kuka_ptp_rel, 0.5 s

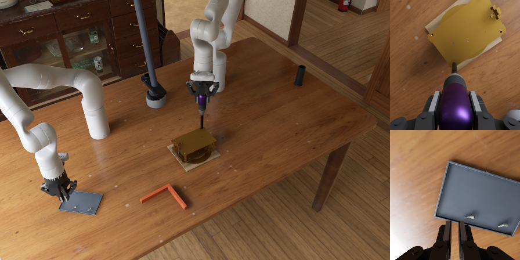R joints -79 57 -70 108 62 63 138, 389 -590 74, 0 0 -100, 43 90 0, 9. L joints 13 22 -42 99 15 65 -23, 349 51 242, -1 -1 -100, -58 -81 1, 34. Camera 1343 -610 1194, -61 39 -69, 53 85 0

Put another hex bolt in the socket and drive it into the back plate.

R: GRIP(9.3)
L: PTP_REL {A1 0.00, A2 -0.04, A3 0.00, A4 0.15, A5 -0.01, A6 -0.12, A7 -0.03}
L: GRIP(0.0)
